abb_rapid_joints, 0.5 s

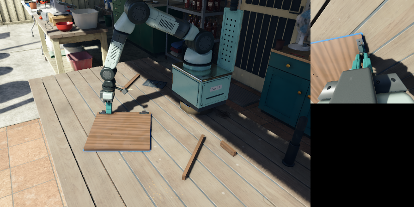R joints 9 58 -8 103 21 16 -2, 473 -161 31, 7 -4 -100, -50 -87 0, 11. Camera 830 963 729, -43 -75 -49, -87 50 0
MoveAbsJ [8.6,57.8,-8.4,102.7,20.9,16.4,-2.5], vmax, fine, tool0;
g_MoveTo 11.0;

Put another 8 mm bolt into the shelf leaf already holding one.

MoveAbsJ [20.9,49.2,-3.5,112.7,24.6,10.0,-4.2], vmax, fine, tool0;
g_MoveTo 24.0;
